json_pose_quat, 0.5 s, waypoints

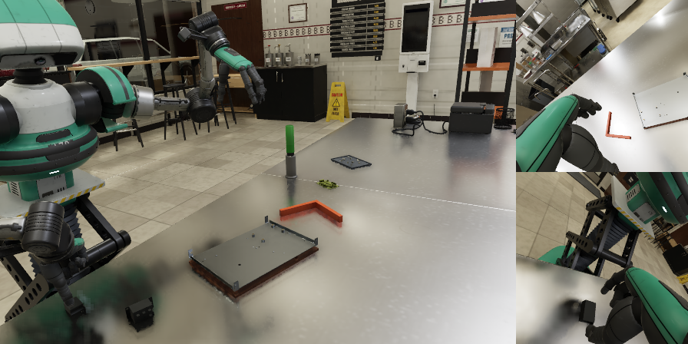R 381 -188 52, -2 11 -99, -89 45 7, 36, tips 15 12 124, 15 82 125, 7 43 74, -10 41 66, -21 39 60. L 462 322 352, 0 0 -100, -100 0 0, 96, tips 15 12 123, 21 -106 124, 4 -106 125, -13 -107 122, -28 -104 102. Base. Camera 1054 -490 484, -52 79 -32, 84 54 -6
{"right": {"position": [0.381, -0.188, 0.052], "rotation": [0.020, -0.522, 0.851, 0.055], "gripper": 0.036, "thumb": [0.015, 0.012, 0.124], "index": [0.015, 0.082, 0.125], "middle": [0.007, 0.043, 0.074], "ring": [-0.010, 0.041, 0.066], "little": [-0.021, 0.039, 0.060]}, "left": {"position": [0.462, 0.322, 0.352], "rotation": [0.001, 0.707, -0.707, -0.001], "gripper": 0.096, "thumb": [0.015, 0.012, 0.123], "index": [0.021, -0.106, 0.124], "middle": [0.004, -0.106, 0.125], "ring": [-0.013, -0.107, 0.122], "little": [-0.028, -0.104, 0.102]}, "base": [0.000, 0.000, 0.000]}

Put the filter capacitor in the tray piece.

{"right": {"position": [0.378, -0.186, 0.030], "rotation": [0.049, -0.631, 0.773, 0.043], "thumb": [0.015, 0.011, 0.124], "index": [0.015, 0.081, 0.125], "middle": [0.007, 0.044, 0.073], "ring": [-0.010, 0.041, 0.065]}, "left": {"position": [0.462, 0.323, 0.352]}}
